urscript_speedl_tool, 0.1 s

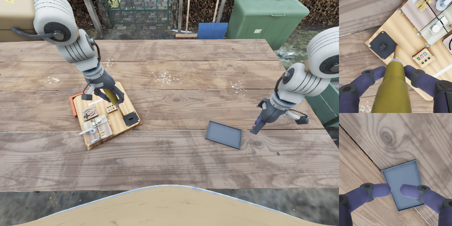R 319 477 247, 0 100 -1, -64 0 -77, 11, tips 0 -14 130, 0 13 131. L -218 442 345, 5 100 6, -98 4 18, 22, tips 0 19 145, 0 -20 146. Base. Head 0 57. Camera 593, 0 84 54, 100 0 0

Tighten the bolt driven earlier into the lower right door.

speedl(in_tool([0.000, 0.000, 0.000, 0.00, 0.00, 0.00]), a=5) # right
rq_move(233) # right
set_thumb([0.000, 0.000, 0.000]) # right
set_index([0.000, 0.000, 0.000]) # right
speedl(in_tool([-0.005, -0.006, 0.001, 0.00, 0.00, 0.00]), a=5) # left
rq_move(241) # left
set_thumb([0.000, 0.000, 0.000]) # left
set_index([0.000, 0.000, 0.000]) # left
set_base([0.000, 0.000, 0.00])
set_head([0.00, 0.00])
